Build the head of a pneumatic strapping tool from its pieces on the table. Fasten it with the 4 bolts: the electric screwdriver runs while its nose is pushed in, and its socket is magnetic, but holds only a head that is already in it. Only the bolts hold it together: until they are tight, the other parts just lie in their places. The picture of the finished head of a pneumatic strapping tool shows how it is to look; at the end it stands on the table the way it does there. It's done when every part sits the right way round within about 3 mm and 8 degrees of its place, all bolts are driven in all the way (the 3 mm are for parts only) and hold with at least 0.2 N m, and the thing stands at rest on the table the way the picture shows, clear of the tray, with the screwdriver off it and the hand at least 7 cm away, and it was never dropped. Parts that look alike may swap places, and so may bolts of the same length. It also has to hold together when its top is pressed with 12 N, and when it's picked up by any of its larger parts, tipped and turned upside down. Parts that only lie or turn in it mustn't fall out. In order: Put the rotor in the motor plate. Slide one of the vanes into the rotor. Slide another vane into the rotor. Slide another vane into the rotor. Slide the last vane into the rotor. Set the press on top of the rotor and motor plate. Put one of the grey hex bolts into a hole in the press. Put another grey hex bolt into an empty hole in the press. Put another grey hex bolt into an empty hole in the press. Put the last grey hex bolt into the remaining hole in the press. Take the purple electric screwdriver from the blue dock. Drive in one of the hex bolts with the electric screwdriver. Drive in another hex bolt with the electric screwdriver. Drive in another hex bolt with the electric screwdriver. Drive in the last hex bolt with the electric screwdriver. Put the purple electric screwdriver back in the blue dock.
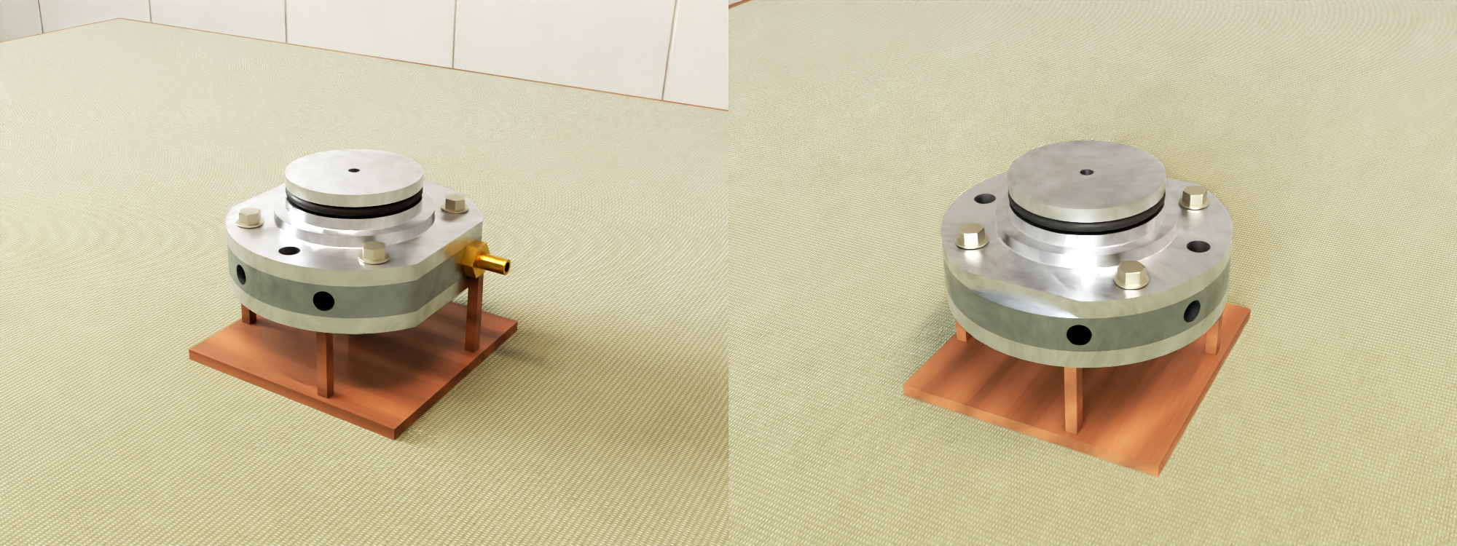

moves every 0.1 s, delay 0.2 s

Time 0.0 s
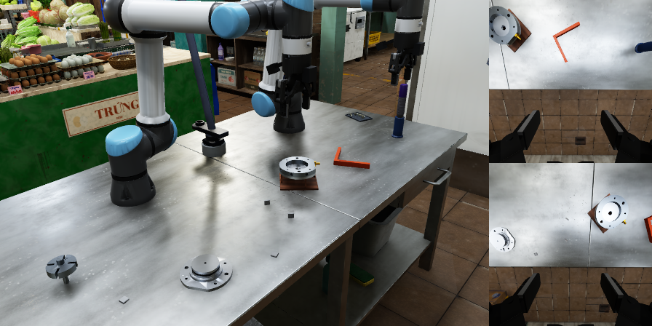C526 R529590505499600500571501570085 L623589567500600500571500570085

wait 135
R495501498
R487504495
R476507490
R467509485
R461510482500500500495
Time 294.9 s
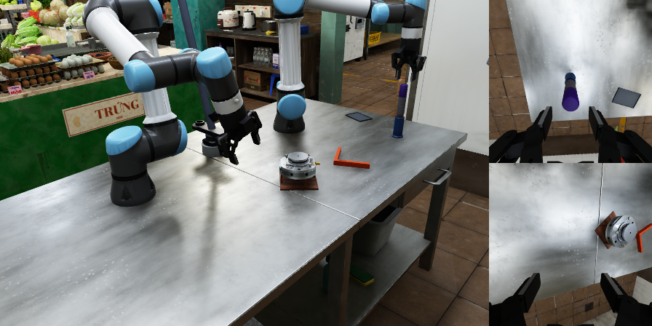C526 R494616499524594525568466565085 L660606650499600500435500576055

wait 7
L500505500
L500514500
L500522500
L500526500
L499525500
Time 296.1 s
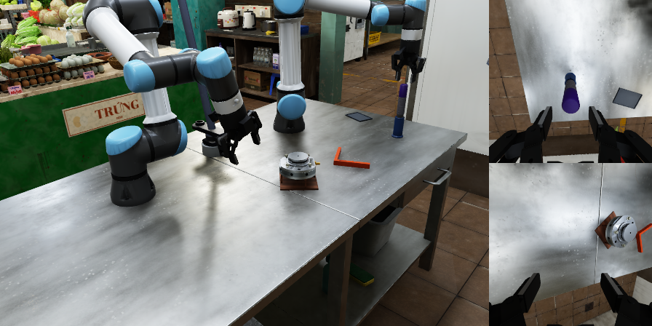C526 R494616499524594525568466565085 L660610650499600500435500576055

L499519500
L500512500500500499500
L500507500
L500503500
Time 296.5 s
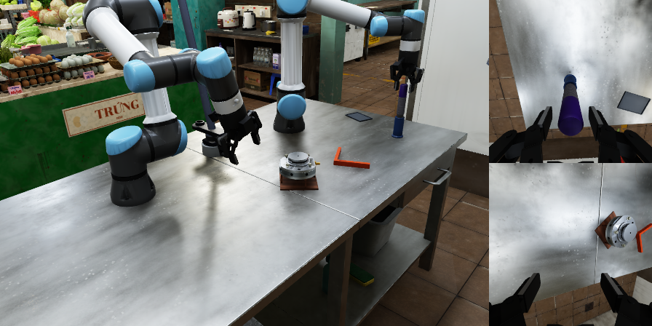C526 R494616499524594525568466565085 L660620650499600500435499576055

hold
hold
L500500500500500500460
L500500500500500500460
L500500500500500500460
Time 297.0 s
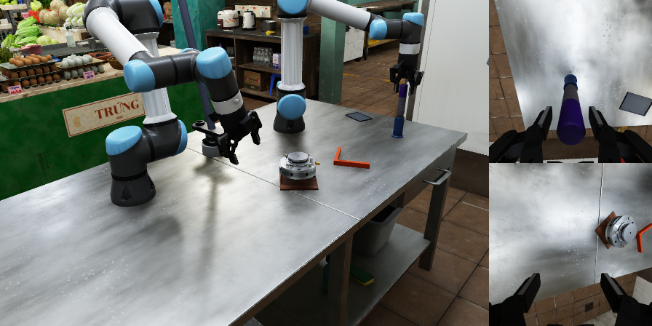C526 R494616499524594525568466565085 L660621650500600500435500576055

L500500500500500500467
hold
hold
hold
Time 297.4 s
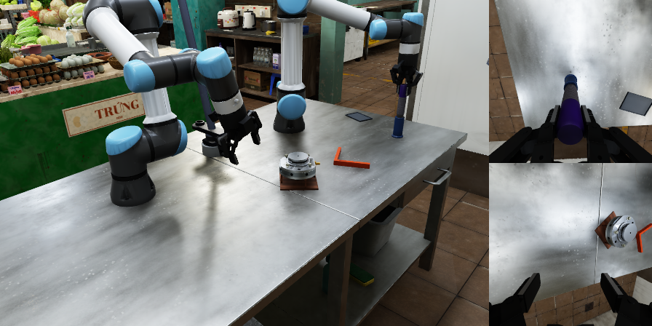C526 R494616499524594525568466565085 L660621650500600500435500576031

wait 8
L500499500
L500491500
L500480500
L500469501
L500462501
L501454500
L500453499
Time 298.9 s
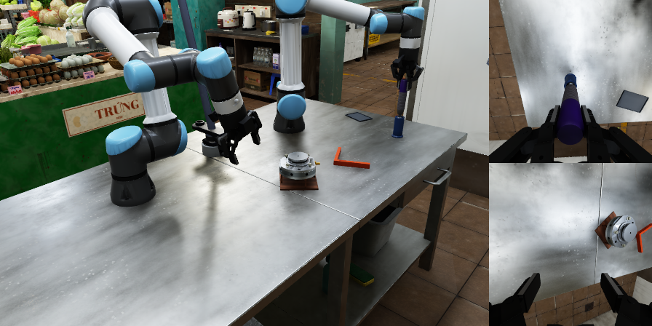C526 R494616499524594525568466565085 L660612650500600500435500576031

L498459497
L494469494
L486481488
L477491482
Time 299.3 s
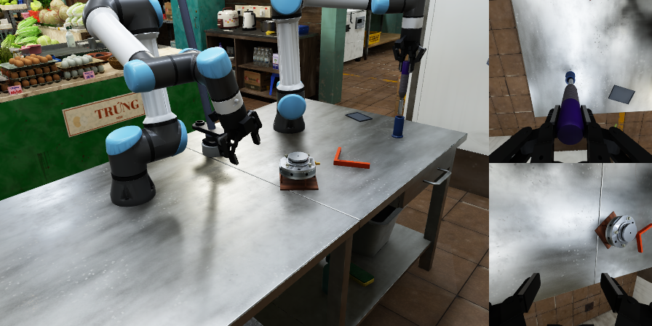C526 R494616499524594525568466565085 L659594649500600500435500576031

L468497476
L460499470
L457498468
L457498469
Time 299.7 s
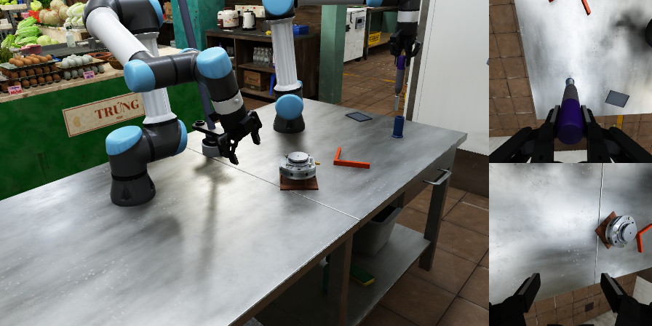C526 R494616499524594525568466565085 L648590640500600500435500576031

L457498469
L458499470499500501500
L458499469
L458499468
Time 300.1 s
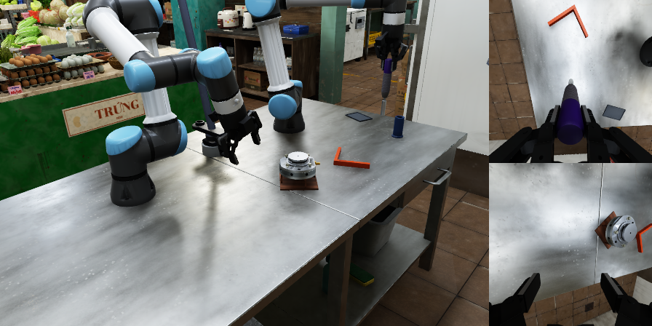C526 R494616499524594525568466565085 L627590625500600500434500576031

L458499469
L457499470
L457499470
L459499470
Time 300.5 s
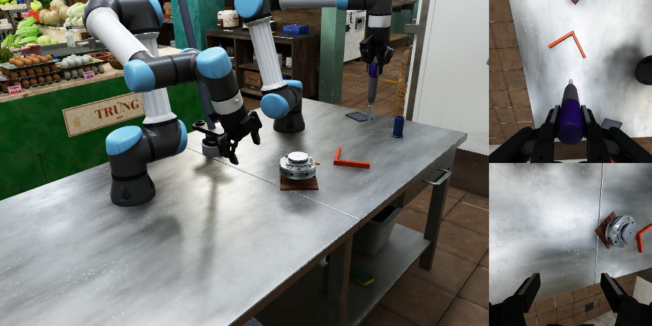C526 R494616499524594525568466565085 L612590613500600500434500576031

L459499470
L460499471
L459499470
L459500469
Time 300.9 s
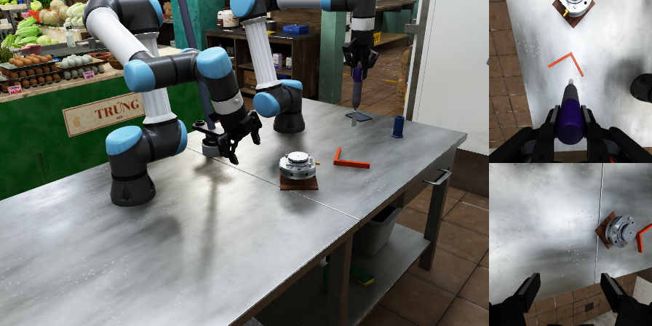C526 R494616499524594525568466565085 L594590599500600501434500576031

L458501469
L457501469
L457500468
L459500468
